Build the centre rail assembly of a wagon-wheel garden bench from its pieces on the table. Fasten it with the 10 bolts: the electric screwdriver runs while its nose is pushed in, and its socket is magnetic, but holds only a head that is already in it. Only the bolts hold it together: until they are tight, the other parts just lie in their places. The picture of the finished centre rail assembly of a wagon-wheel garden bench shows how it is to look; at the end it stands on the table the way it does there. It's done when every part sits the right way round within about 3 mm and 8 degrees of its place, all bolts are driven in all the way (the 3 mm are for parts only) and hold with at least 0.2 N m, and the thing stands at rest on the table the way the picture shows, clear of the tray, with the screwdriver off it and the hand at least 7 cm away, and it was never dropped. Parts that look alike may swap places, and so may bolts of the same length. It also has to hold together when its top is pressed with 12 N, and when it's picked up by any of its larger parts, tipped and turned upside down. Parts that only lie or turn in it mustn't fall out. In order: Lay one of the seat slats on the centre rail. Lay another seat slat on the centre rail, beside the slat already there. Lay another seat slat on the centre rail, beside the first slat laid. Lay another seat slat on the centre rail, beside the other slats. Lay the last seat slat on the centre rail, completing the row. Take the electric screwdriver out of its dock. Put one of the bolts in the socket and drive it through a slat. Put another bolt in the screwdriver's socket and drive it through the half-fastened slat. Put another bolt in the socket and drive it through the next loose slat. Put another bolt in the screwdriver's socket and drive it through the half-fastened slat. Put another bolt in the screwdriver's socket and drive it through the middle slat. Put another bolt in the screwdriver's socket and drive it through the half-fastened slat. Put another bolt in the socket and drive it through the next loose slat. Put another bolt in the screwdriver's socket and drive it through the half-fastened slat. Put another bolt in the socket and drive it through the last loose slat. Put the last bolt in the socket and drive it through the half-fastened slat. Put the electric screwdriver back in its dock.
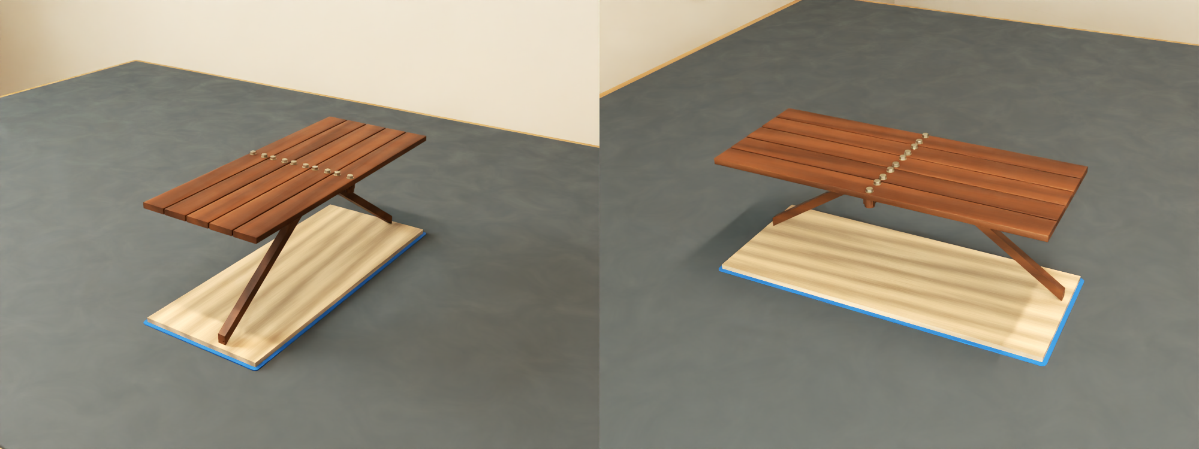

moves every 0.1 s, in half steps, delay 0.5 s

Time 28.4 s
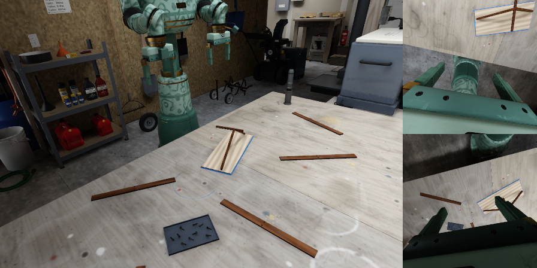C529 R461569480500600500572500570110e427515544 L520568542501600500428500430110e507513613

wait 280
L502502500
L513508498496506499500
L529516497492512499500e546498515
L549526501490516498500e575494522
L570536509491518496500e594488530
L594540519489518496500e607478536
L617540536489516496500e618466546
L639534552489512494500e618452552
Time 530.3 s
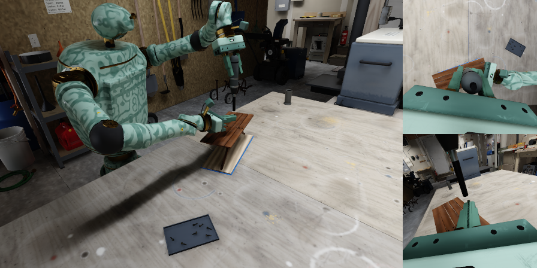C529 R531608469584516552553500415001e435580391 L531564467522591465416500446031e498543549

hold
R498498502
hold
hold
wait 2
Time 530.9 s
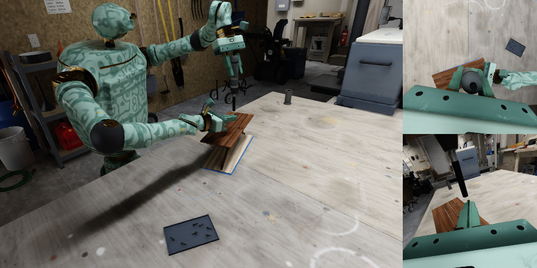C529 R531608469584516552553499415001e435580391 L531564467522591465416500446031e498543549

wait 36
L500500502
L502504500
L502508500
L502510500
L500508502
L498504502
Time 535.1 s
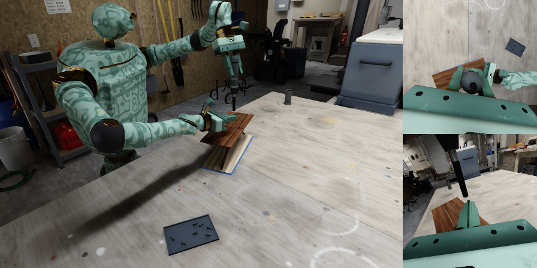C529 R531608470584516552553499415001e436579391 L531564467522591465416500446031e498543549

L498502502
L498502502
L500500500
L500500498
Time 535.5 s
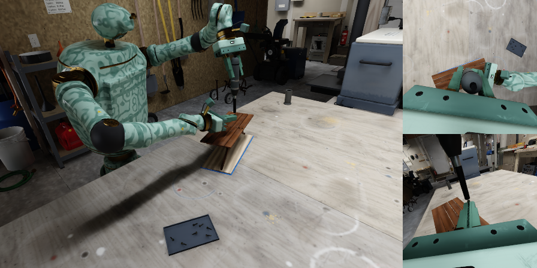C529 R531608470584516552553499415001e436579391 L532567467522591465416500446031e499545549

L500500498
L497498504
L495498507
L494498501
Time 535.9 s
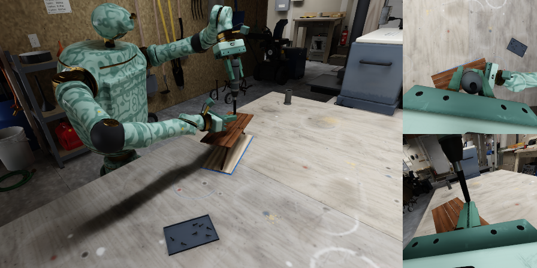C529 R531608470584516552553499415001e436579391 L532568467522591465416500446031e499546550

R498496500 L497500495
L501500496
L504498503
L497498506
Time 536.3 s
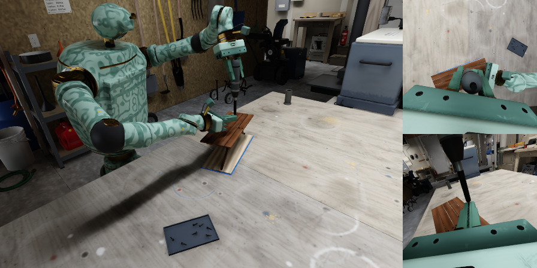C529 R531608469584517552553499415001e436579391 L532568467522591465416500446031e499546550

L493498503
L496500497
L499500494
L498498498
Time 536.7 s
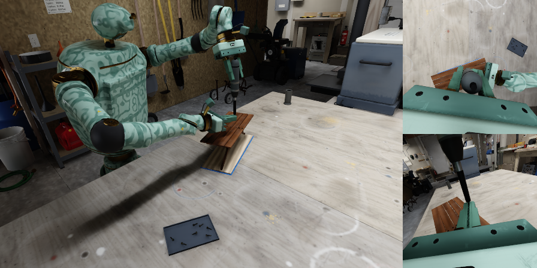C529 R531608469584517552553499415001e436579391 L532568467522591465416500446031e499546550

L497498504
hold
hold
hold
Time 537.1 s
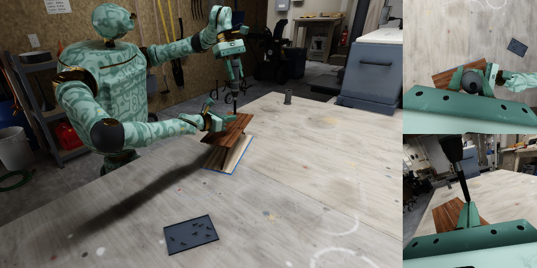C529 R530608470584517552553499415001e436579391 L532568467523591465416501446031e499546550

hold
hold
L498498502
hold
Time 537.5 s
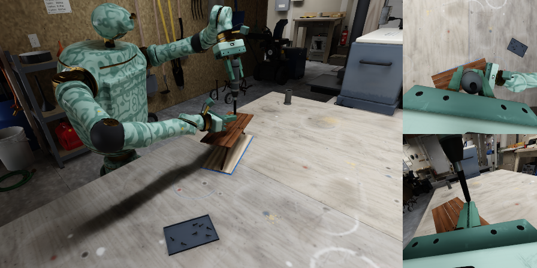C529 R531608470584517552553499415001e436579391 L532568467523591465416500446031e499546550

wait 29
L496498501
L494498499
hold
L498498502
L501498504
L497500504
L494498501
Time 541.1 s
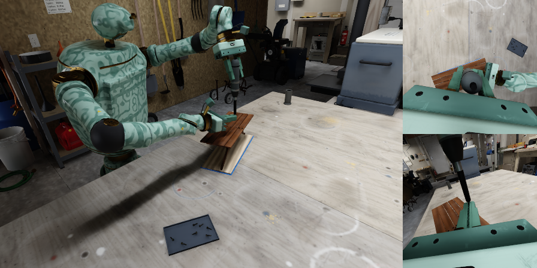C529 R531608470584516552553499415001e436579391 L532568467523591465416501446031e499546550

L496498497
L501498496
L500500502
L497498506
